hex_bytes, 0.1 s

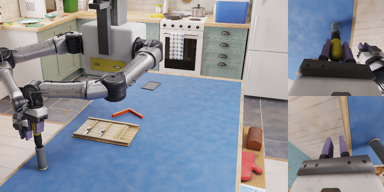R -570 797 1304, 0 100 0, 93 0 -38, 20. L -458 670 1157, -5 100 -7, -84 -1 55, 32. Base. Camera 877, 0 41 91, 100 0 0

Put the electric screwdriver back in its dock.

800800800800800800CA27FC80481A800800800FFF800800800
